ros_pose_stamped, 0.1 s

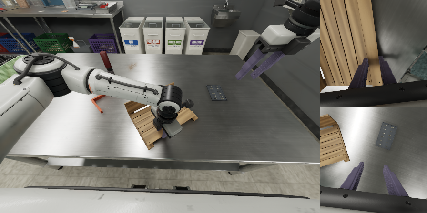R 515 -328 255, 20 4 -98, 17 -98 -1, 56. L 371 -1 33, 11 7 -99, -81 -57 -13, 30. Base. Head 2 51. Camera 146 2 502, 63 2 -78, 3 -100 0
right_pose: {position: {x: 0.5146, y: -0.3284, z: 0.2552}, orientation: {x: -0.991, y: -0.086, z: -0.102, w: 0.012}}
right_gripper: {position: 0.0559}
left_pose: {position: {x: 0.3707, y: -0.0008, z: 0.0334}, orientation: {x: -0.885, y: 0.462, z: -0.031, w: 0.058}}
left_gripper: {position: 0.0301}
base: {forward: 0.0000, left: 0.0000, turn_left: 0.000}
head: {pan: 0.029, tilt: 0.888}

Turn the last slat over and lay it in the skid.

left_pose: {position: {x: 0.3707, y: -0.0008, z: 0.0307}, orientation: {x: -0.885, y: 0.462, z: -0.031, w: 0.058}}
left_gripper: {position: 0.0242}
head: {pan: 0.028, tilt: 0.888}
